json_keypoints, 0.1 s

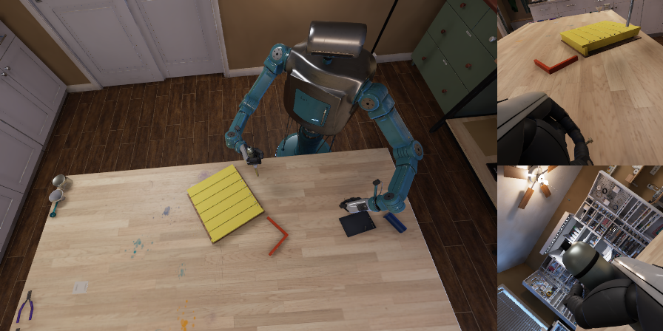R 549 10 255, -46 87 16, 89 46 8, 0, tips 35 64 103, 20 38 68, 6 37 67. L 431 402 64, -31 -39 -87, -89 43 13, 0, tips 18 -40 105, 19 -53 107, 7 -45 63. Base. Camera 955 301 1157, -32 -32 -89, -62 78 -6
{"right": {"points": [604.4, -94.8, 235.8, 539.8, 5.1, 254.2, 557.5, 14.3, 255.9], "thumb": [34.7, 63.9, 102.6], "index": [20.1, 37.7, 68.0], "middle": [5.8, 37.2, 67.3]}, "left": {"points": [468.6, 449.2, 167.3, 422.2, 406.4, 64.8, 440.1, 397.8, 62.2], "thumb": [17.9, -40.4, 105.3], "index": [19.0, -53.1, 107.1], "middle": [6.6, -45.0, 62.9]}, "base": [0.0, 0.0, 0.000]}

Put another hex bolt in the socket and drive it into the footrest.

{"right": {"points": [579.6, -70.7, 237.2, 499.6, 15.3, 263.5, 515.5, 26.9, 266.9], "thumb": [33.9, 65.3, 101.7], "index": [21.4, 45.6, 57.9], "middle": [5.8, 46.5, 57.5]}, "left": {"points": [480.7, 414.9, 154.3, 417.4, 353.6, 72.2, 434.6, 344.3, 68.3], "thumb": [18.1, -43.9, 103.6], "index": [19.6, -49.4, 105.0], "middle": [6.6, -45.0, 62.8]}}
